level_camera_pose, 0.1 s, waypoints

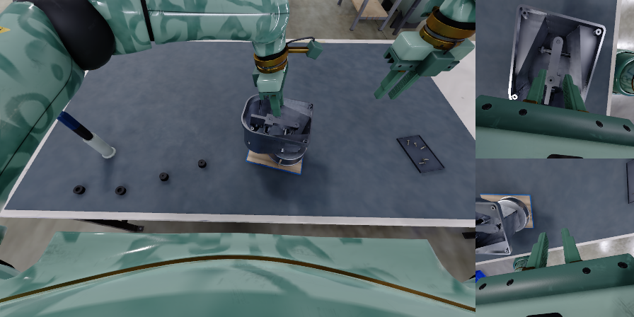R 350 303 332, 0 100 0, 100 0 -2, 23. L 109 368 351, 28 95 -9, -28 0 -96, 29. Base. Head 1 62. Camera 1354, 0 89 46, 100 0 0
R587576333500600500600500498023 L527592338528595491472500404029 B500500500 E500500

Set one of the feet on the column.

L518586336525596492465501406030
